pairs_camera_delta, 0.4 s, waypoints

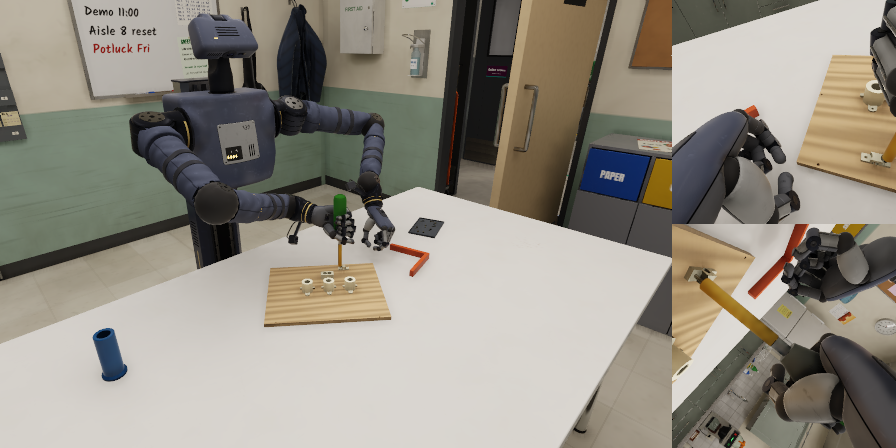R 41 36 1106, 49 42 -76, 86 -7 51, 0, tips 36 62 104, 19 34 73, 5 33 73, -9 28 69, -21 28 68. L 109 80 1255, -30 95 10, -69 -29 66, 3, tips 18 -34 106, 18 -60 108, 6 -43 74, -10 -40 66, -22 -39 59. Camera 624, 0 -91 -41

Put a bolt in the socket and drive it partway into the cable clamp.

R: position x=+2 y=-1 z=+0 rotation rx=+0.1 ry=+0.1 rz=-0.1 thumb thumb_x=-2 thumb_y=+4 thumb_z=-2 index index_x=+2 index_y=+10 index_z=-16 middle middle_x=-1 middle_y=+12 middle_z=-17 ring ring_x=-2 ring_y=+16 ring_z=-14 little little_x=+0 little_y=+11 little_z=-24 | L: position x=+0 y=+0 z=+0 grip=-1 thumb thumb_x=+0 thumb_y=-1 thumb_z=+1 index index_x=+0 index_y=+1 index_z=+0 middle middle_x=+0 middle_y=+0 middle_z=+0 ring ring_x=+0 ring_y=+0 ring_z=+0 little little_x=+0 little_y=+0 little_z=+0
